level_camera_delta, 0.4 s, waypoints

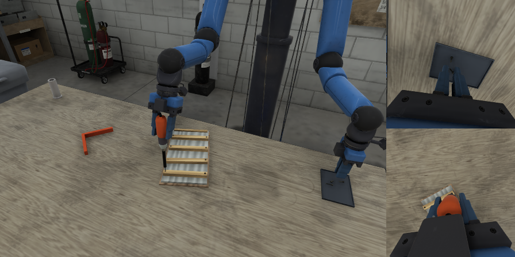R -96 468 635, -15 93 -32, -93 -2 38, 39. L 513 616 611, 1 100 1, -26 1 -97, 13. Base. Camera 665, 0 58 82, 100 -1 0

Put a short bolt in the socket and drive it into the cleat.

R499501500500500500463 L500500500500500500500 B500500500
